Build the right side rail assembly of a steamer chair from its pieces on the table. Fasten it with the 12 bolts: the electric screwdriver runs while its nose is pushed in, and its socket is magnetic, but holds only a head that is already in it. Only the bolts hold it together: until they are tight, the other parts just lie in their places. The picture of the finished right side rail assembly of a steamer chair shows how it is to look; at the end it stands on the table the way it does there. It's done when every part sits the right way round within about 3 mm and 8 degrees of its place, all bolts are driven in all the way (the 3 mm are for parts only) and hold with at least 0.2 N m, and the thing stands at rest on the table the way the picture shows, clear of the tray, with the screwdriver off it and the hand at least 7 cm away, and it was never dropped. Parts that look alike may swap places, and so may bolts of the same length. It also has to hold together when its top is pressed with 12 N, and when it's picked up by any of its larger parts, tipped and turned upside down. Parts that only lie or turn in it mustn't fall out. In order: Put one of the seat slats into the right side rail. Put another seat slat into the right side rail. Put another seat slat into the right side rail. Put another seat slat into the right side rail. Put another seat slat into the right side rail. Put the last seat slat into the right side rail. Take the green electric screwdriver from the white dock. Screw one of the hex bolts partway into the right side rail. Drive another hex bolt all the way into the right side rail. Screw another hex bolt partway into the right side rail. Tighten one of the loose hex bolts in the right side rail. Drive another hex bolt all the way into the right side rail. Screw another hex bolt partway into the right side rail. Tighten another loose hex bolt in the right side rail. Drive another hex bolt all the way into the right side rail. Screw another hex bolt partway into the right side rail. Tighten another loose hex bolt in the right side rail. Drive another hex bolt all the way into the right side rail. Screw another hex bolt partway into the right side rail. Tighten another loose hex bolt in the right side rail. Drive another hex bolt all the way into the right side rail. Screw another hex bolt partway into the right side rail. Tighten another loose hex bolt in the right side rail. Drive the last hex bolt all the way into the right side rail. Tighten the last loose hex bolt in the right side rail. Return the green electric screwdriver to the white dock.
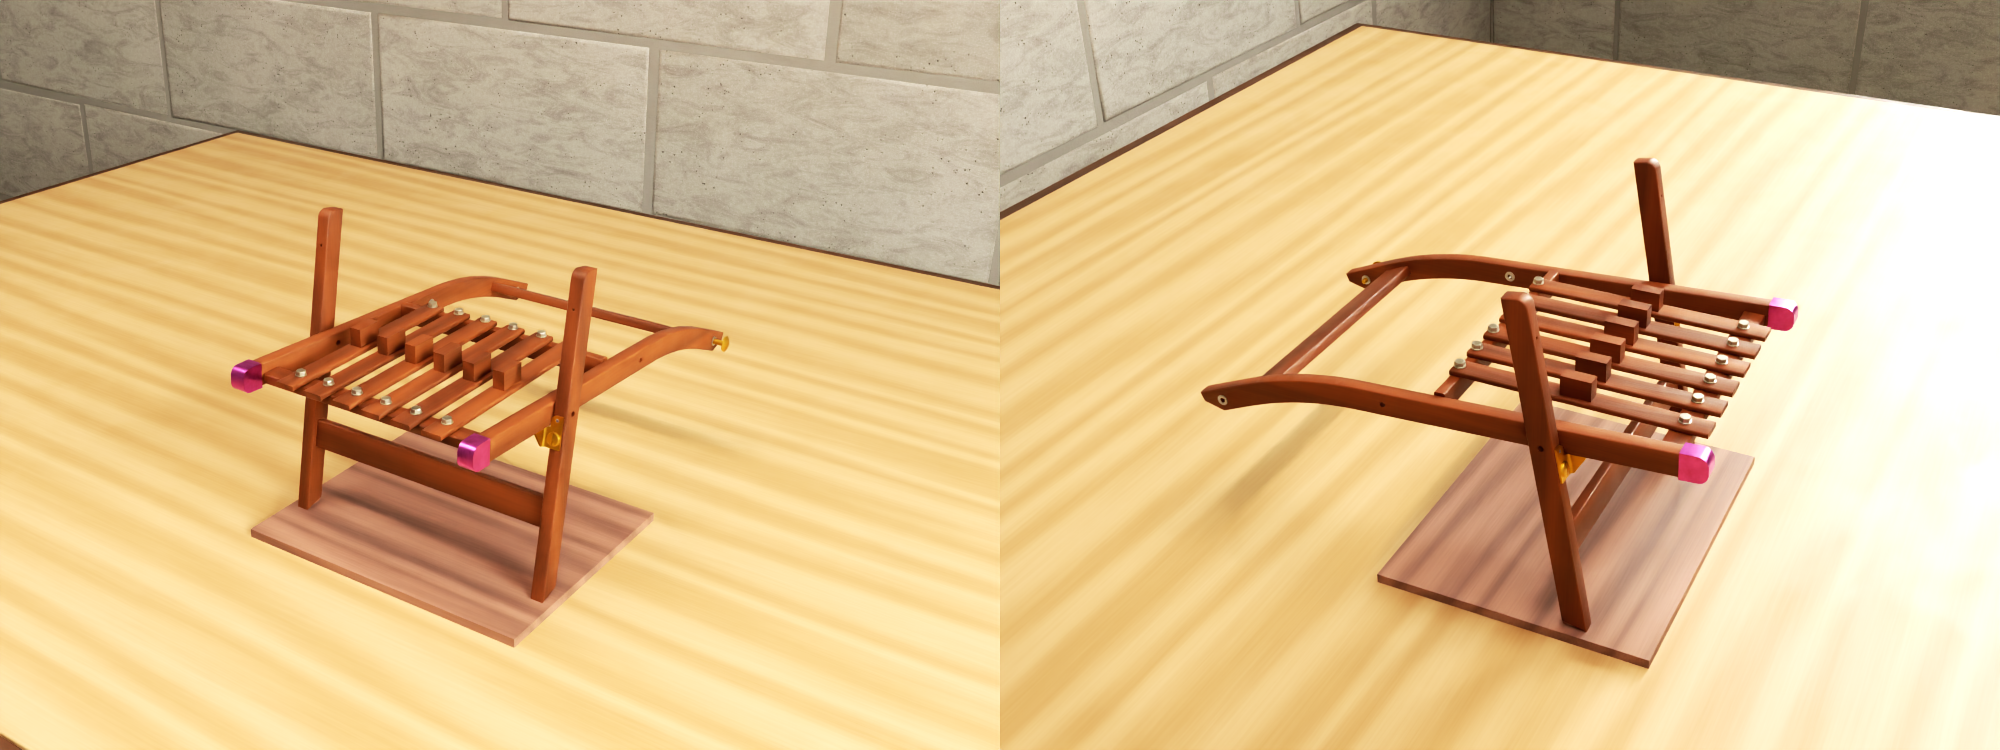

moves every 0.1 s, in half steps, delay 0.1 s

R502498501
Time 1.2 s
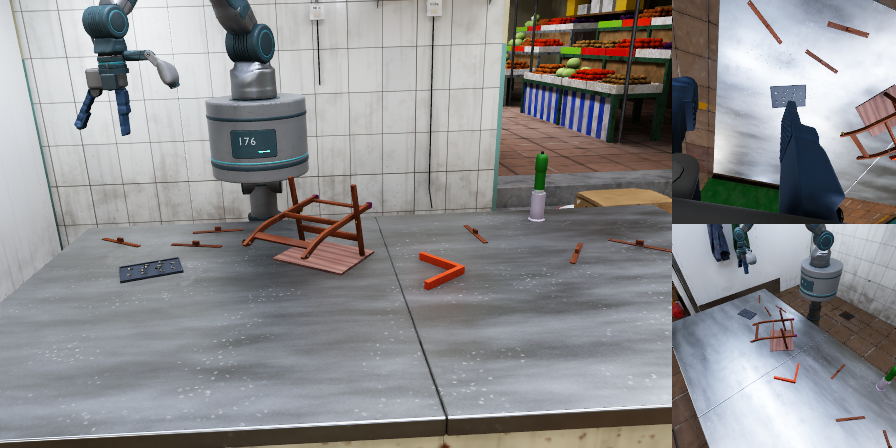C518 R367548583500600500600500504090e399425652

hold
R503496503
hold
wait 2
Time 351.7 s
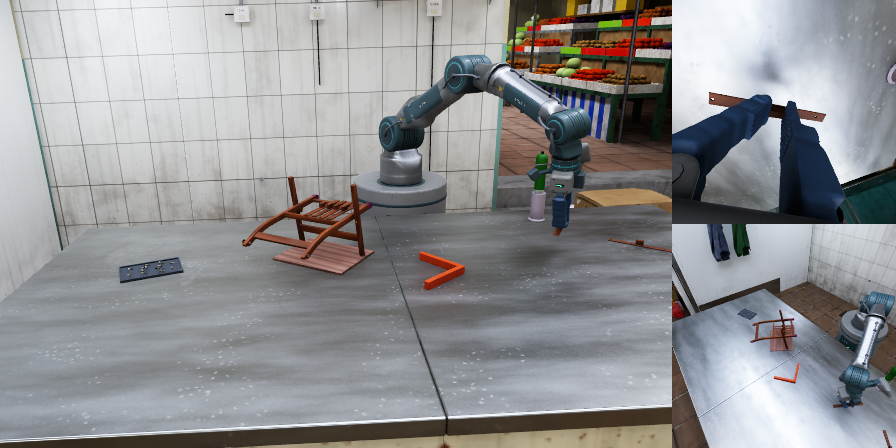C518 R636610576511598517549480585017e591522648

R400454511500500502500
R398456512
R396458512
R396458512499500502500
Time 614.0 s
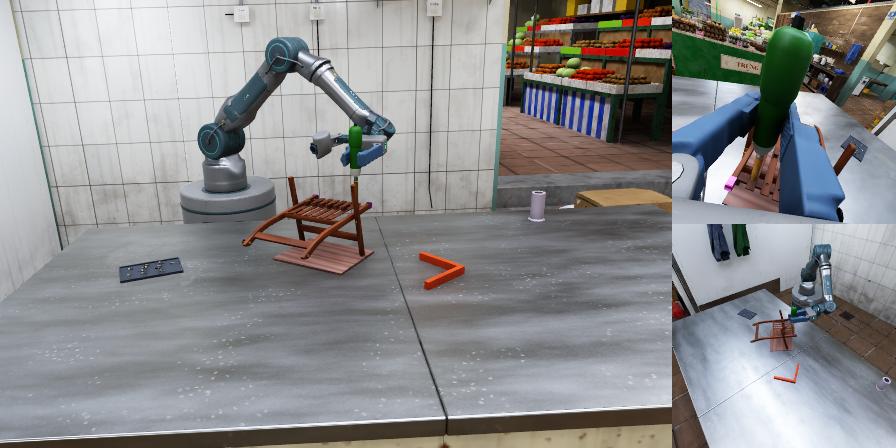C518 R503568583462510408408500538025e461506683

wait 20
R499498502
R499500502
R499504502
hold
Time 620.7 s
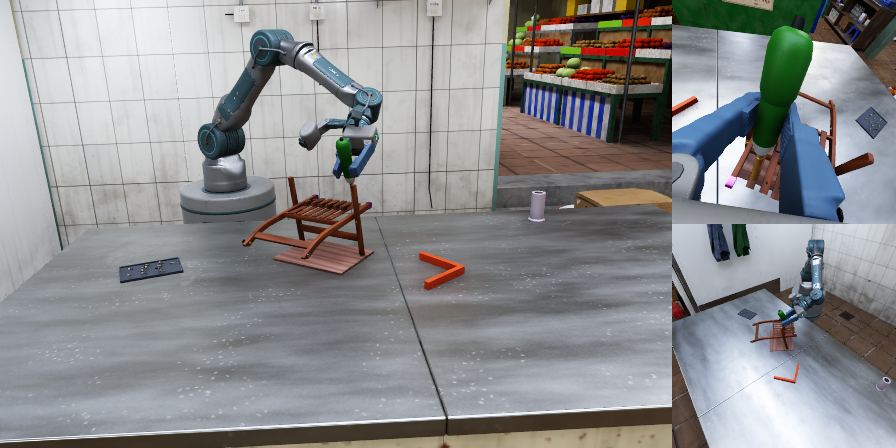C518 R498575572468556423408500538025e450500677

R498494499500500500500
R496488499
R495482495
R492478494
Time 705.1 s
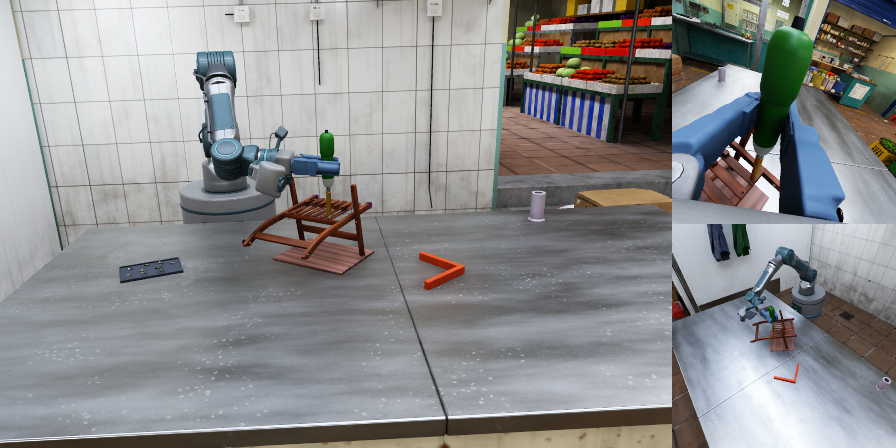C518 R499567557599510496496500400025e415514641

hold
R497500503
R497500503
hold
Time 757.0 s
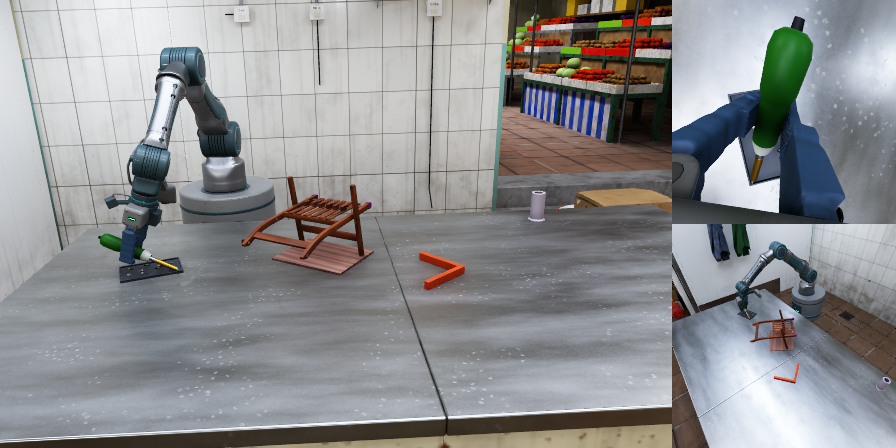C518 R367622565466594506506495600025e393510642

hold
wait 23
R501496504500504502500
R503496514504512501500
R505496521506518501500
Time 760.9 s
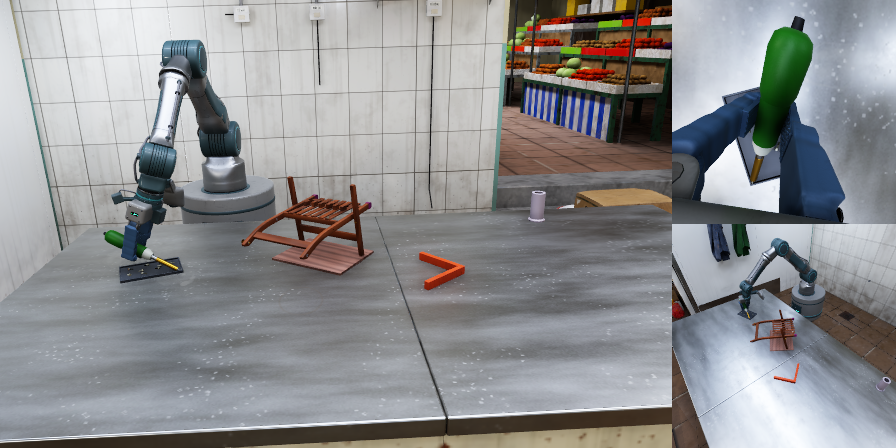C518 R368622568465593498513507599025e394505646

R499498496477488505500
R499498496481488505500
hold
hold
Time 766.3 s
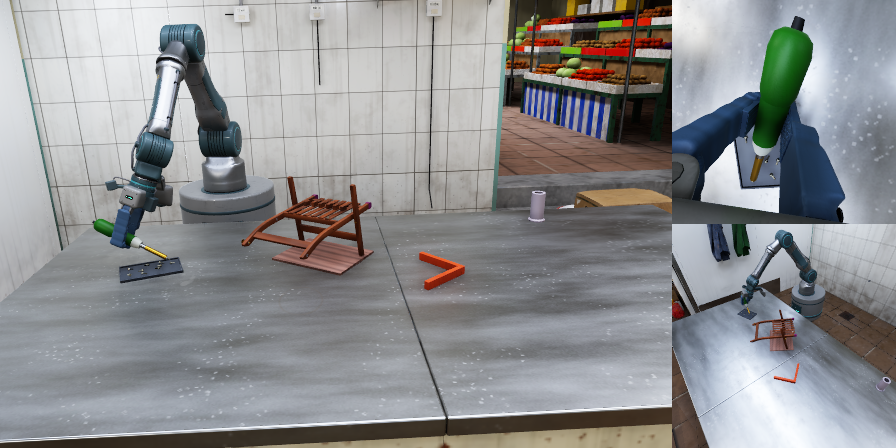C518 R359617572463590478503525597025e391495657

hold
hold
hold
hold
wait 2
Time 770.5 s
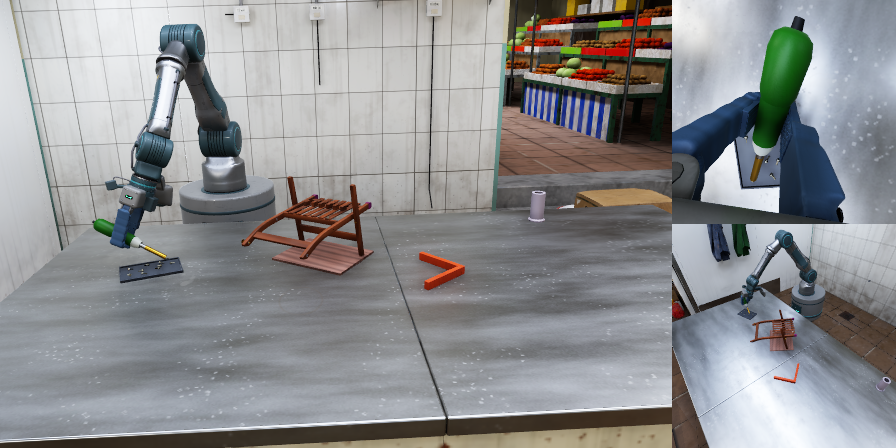C518 R359617572463590479504525597025e391495657

hold
hold
hold
hold
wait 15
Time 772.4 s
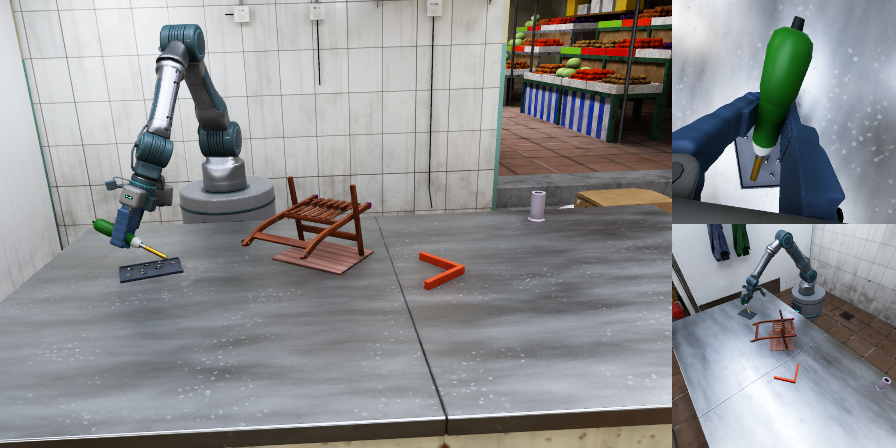C518 R359617572463590479504525597025e391495657

hold
hold
hold
hold
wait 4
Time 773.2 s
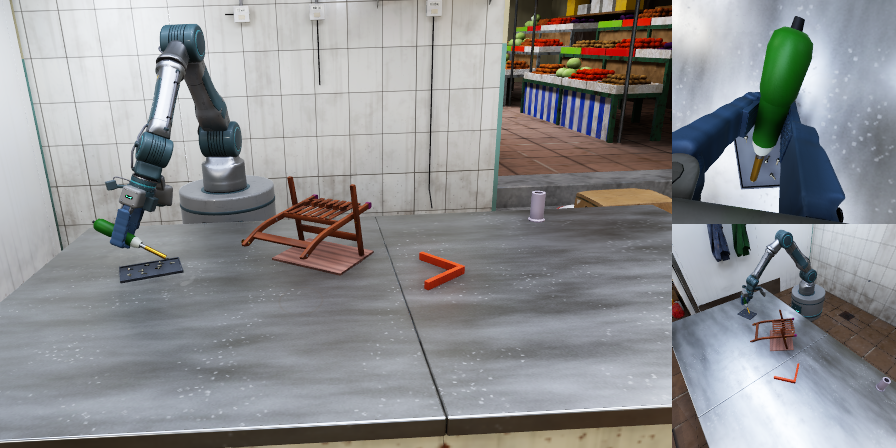C518 R359617572463590479504525597025e391495657

hold
hold
hold
hold
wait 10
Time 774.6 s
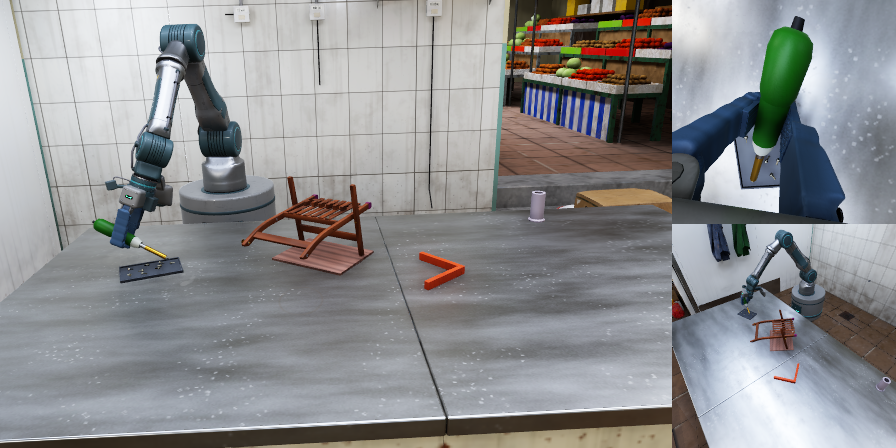C518 R359617572463590479504525597025e391495657

hold
hold
hold
hold
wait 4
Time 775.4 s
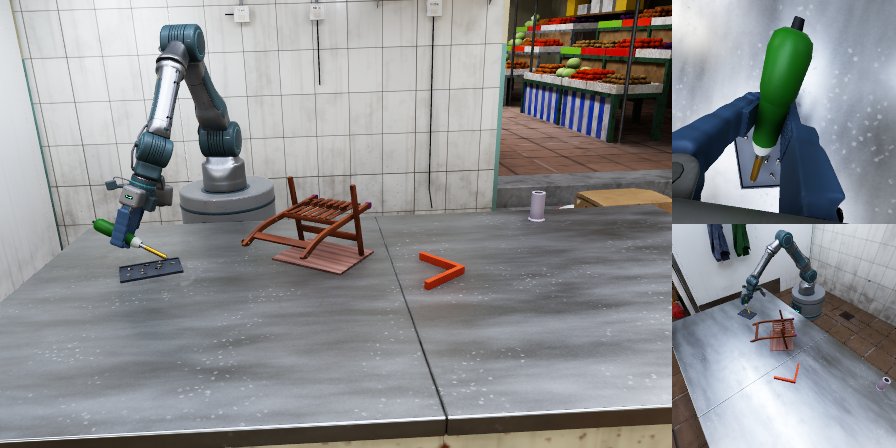C518 R359617572463590479504525597025e391495657

hold
hold
hold
hold
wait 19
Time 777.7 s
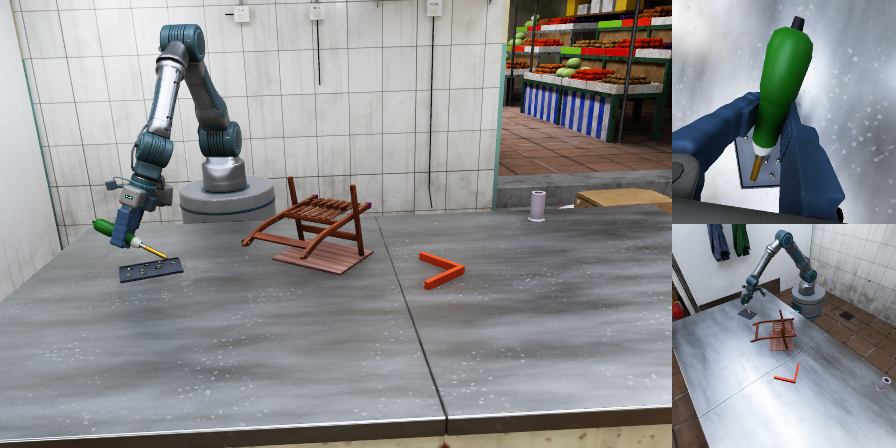C518 R359617572463590479504525597025e391495657

hold
hold
hold
hold
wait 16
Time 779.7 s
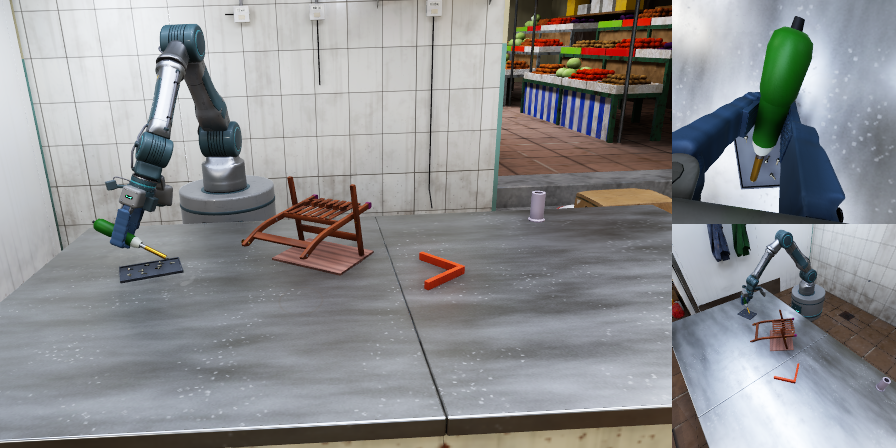C518 R359617572463590479504525597025e391495657

hold
hold
hold
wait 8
R502484501
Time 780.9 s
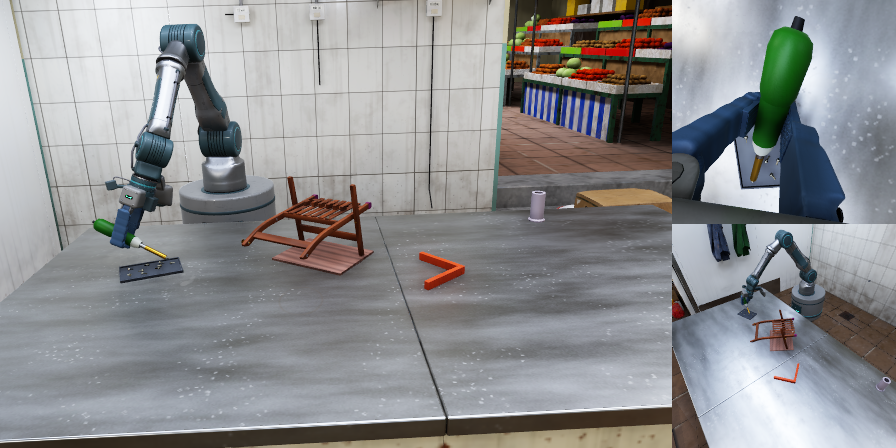C518 R359617572463590479504525597025e391495657

R502466501
R515442503500498500500
R532424505500496502500
R555416499504488509500
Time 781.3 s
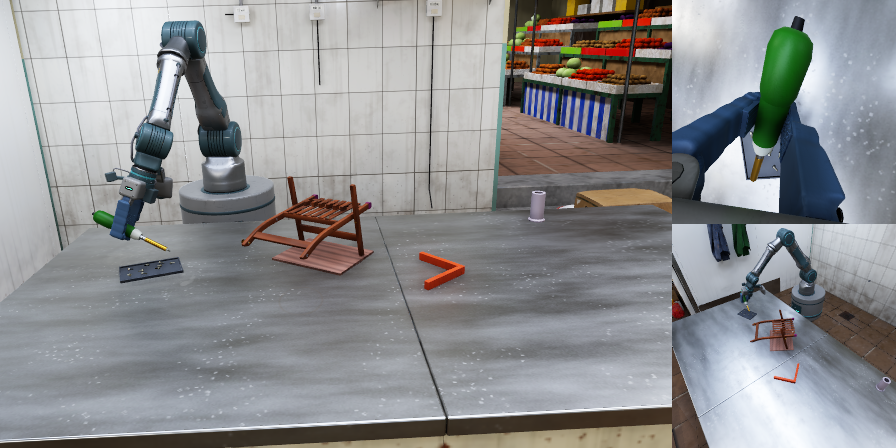C518 R362607572463590478502524597025e392492662

R570422490506478517500
R581430485507472523500
R587436486506470525500
R593436486504470526500
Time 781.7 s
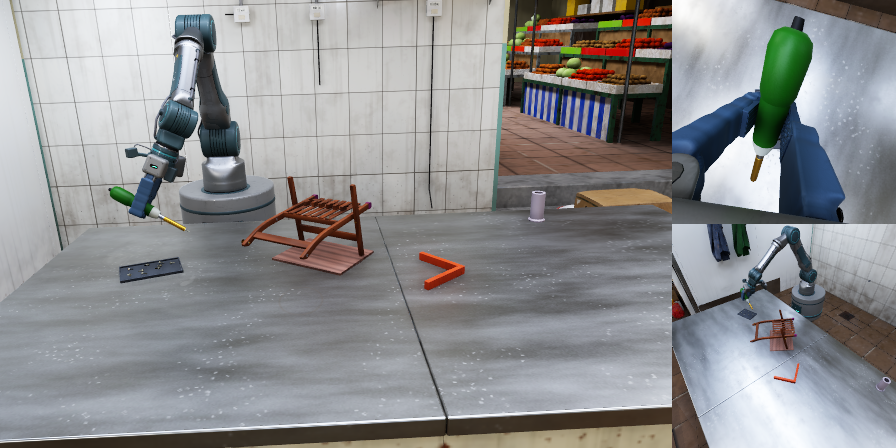C518 R375595570455586476485519597025e398489666

R596442490502470524500
R597446492501472522500
R597448494499474523500
R598448496497474523500
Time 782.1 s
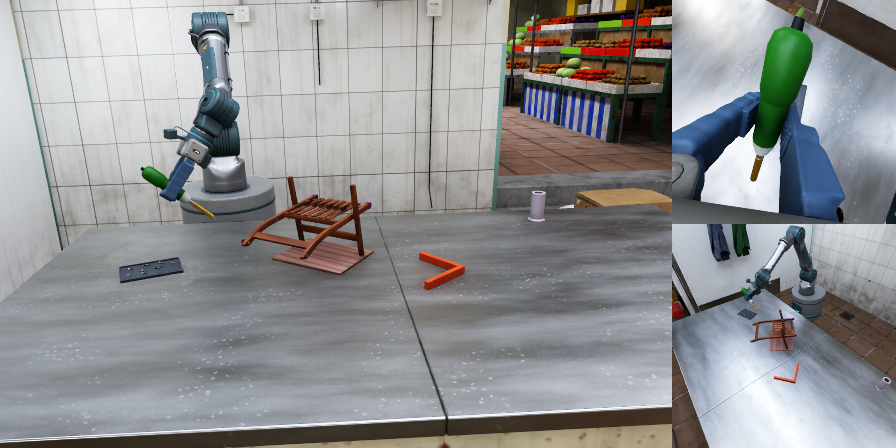C518 R397582567446577466460512591025e410487670

R600450499495474522500
R599450503494474520500
R600452505492474520500
R600454505492476520500
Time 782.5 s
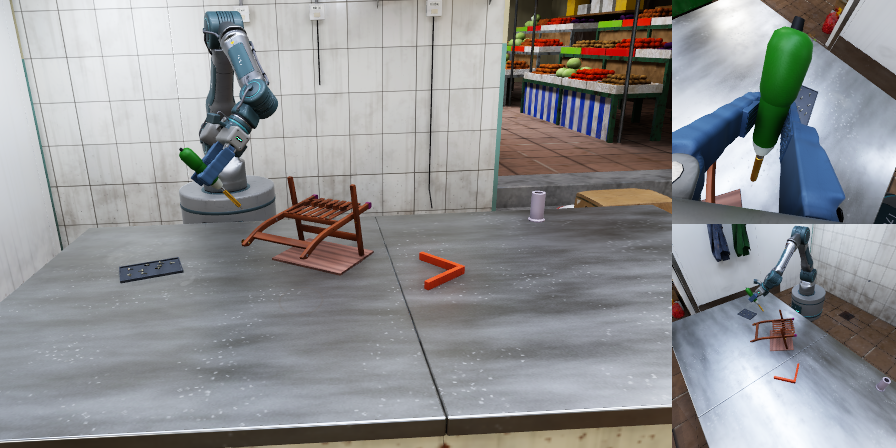C518 R418573567442567453443507582025e419487675

R600458505490476519500
R600458507490476519500
R601458511488474517500
R604458515486474518500
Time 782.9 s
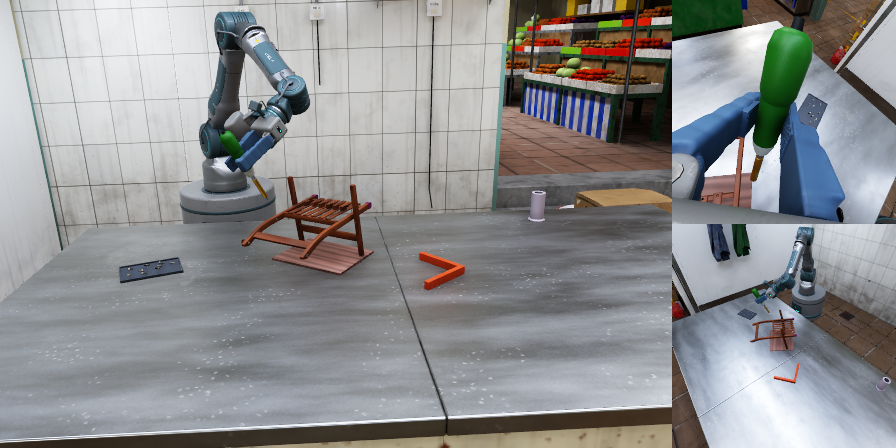C518 R439565568443555439429504570025e427487678

R603458519483474516500
R604460521483474516500
R602460521483474514500
R602462523481472515500
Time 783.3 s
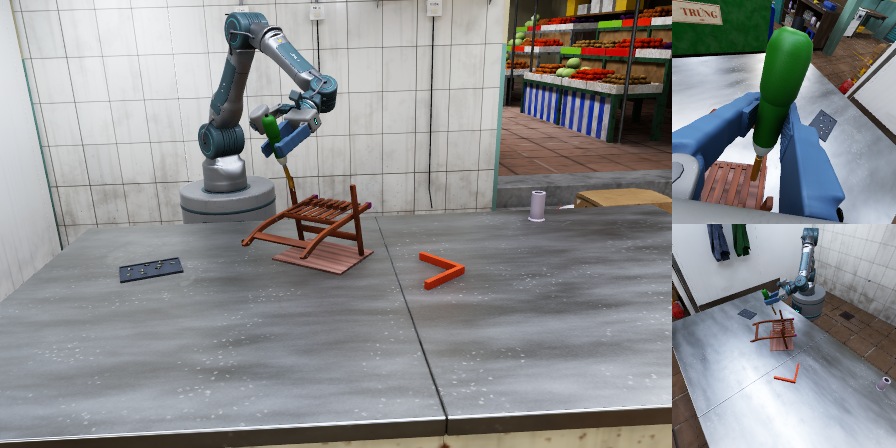C518 R460557572450541424417502556025e434488683

R603464527479470515500
R601468530477470514500
R598472531476470512500
R592476532476470510500
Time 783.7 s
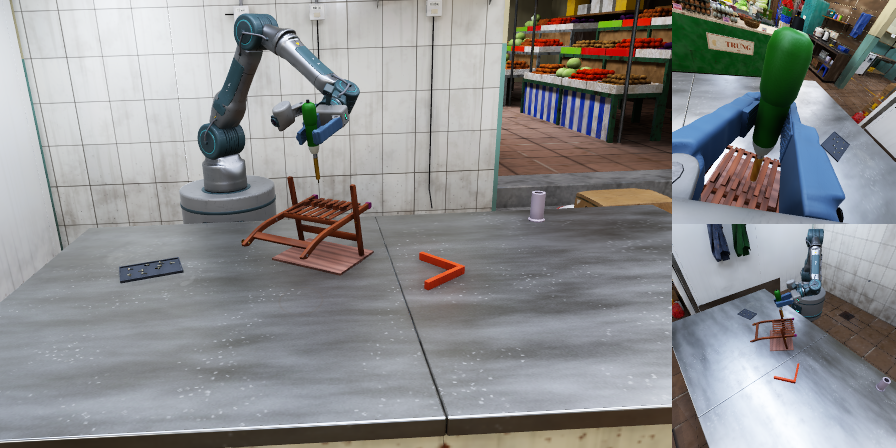C518 R482551577463524410407500538025e440489687

R584480534475468508500
R570502529481476505500
R554530518490486502500
R535550508
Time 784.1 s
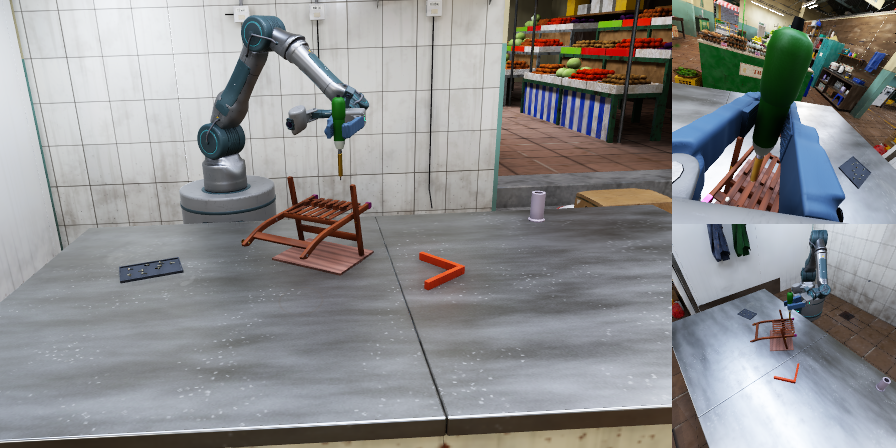C518 R497552583478510403402500522025e446492689

R514554505
R499546504
R495536503500500500500
R496518501
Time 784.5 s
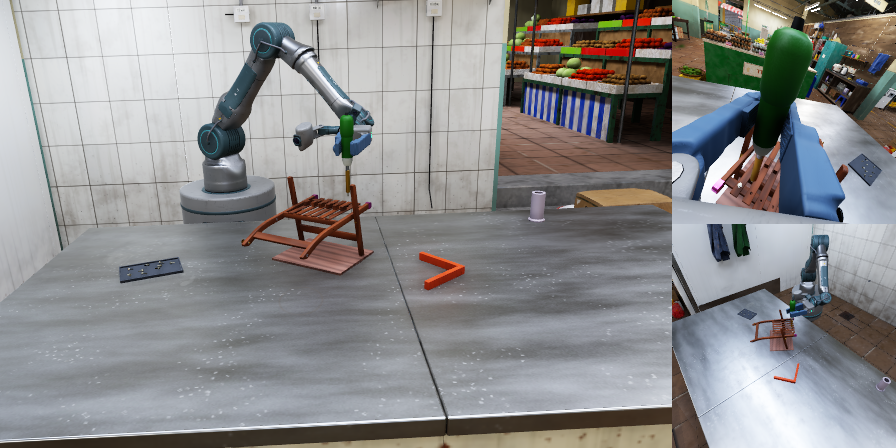C518 R499563583479510403402500521025e451496686

R498506500
hold
hold
R497496503
hold
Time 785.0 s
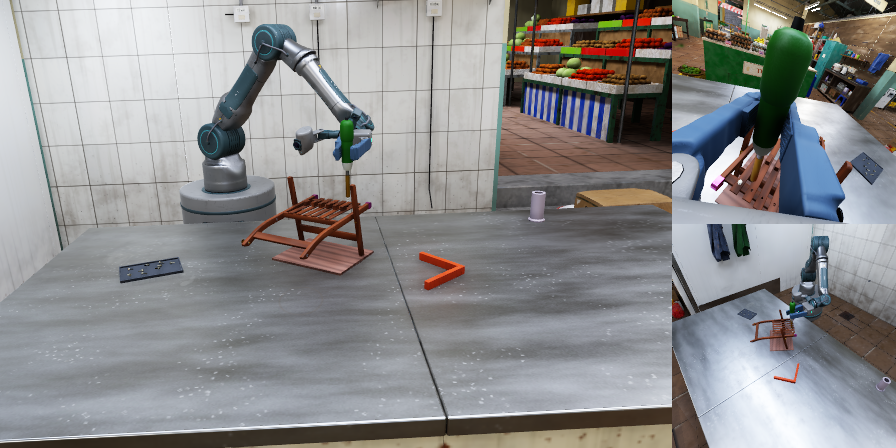C518 R499564583479510403402499521025e451496686

hold
R499496502
hold
hold
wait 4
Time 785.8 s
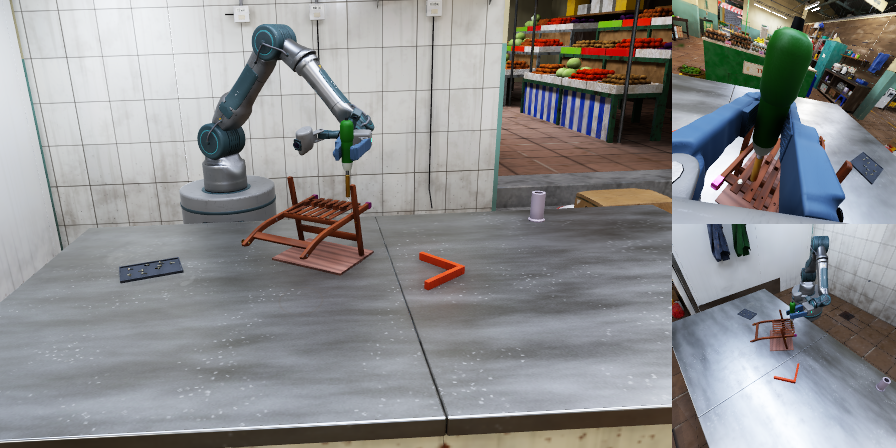C518 R499564583479510403402499522025e451496686

hold
hold
hold
hold
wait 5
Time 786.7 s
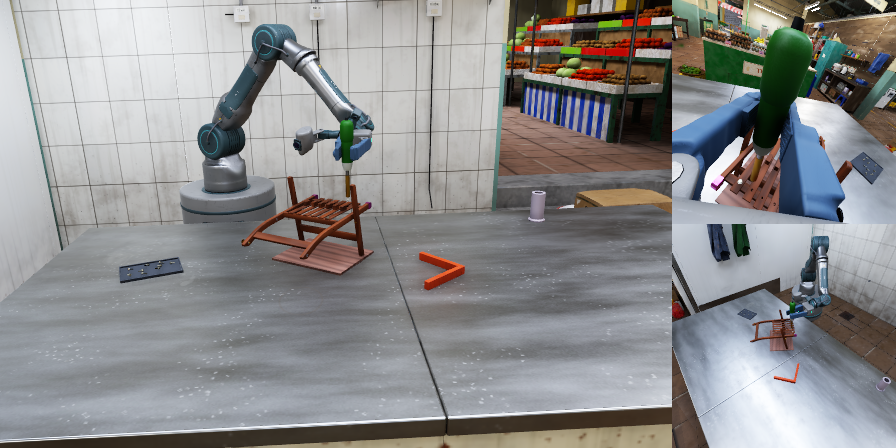C518 R499564583479510403402499522025e451496686

hold
hold
hold
hold
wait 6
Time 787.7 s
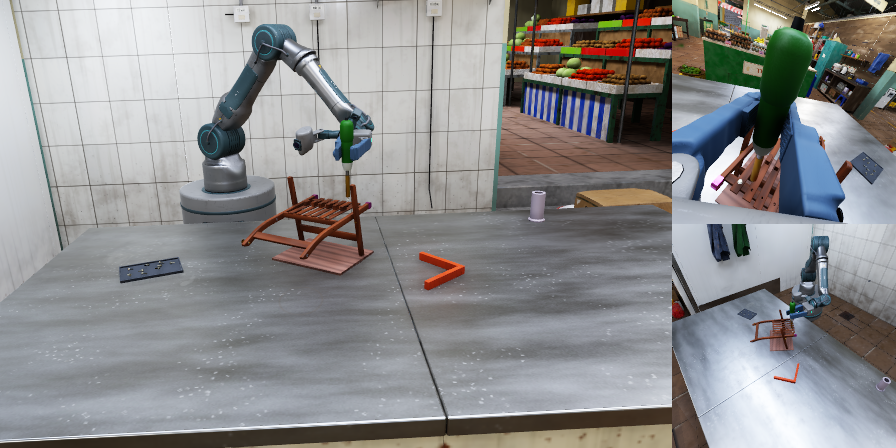C518 R499564583479510403402499522025e451496686

hold
hold
hold
hold
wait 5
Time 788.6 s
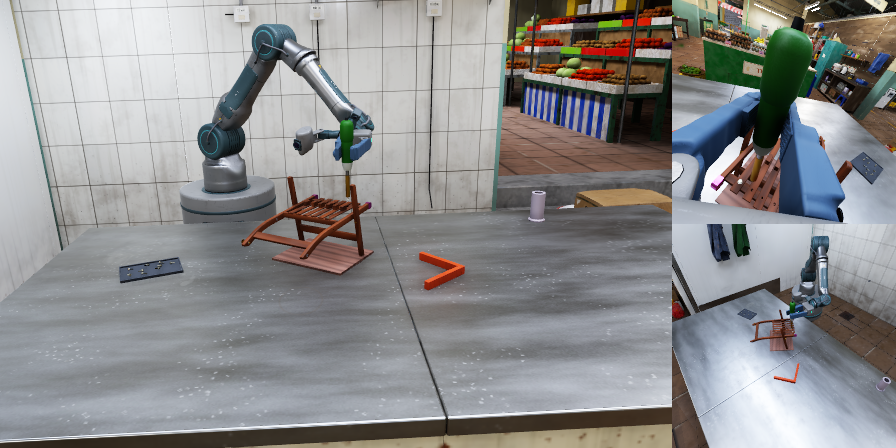C518 R499564583479510403402499522025e451496686

hold
hold
hold
hold
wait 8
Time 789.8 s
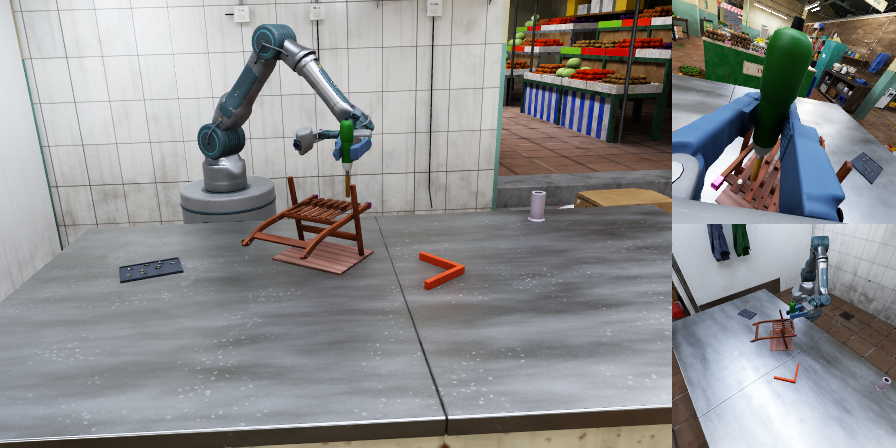C518 R499564583479510403402499522025e451496686

R498498509
R497502515
R497504515
R498504509
R497502505
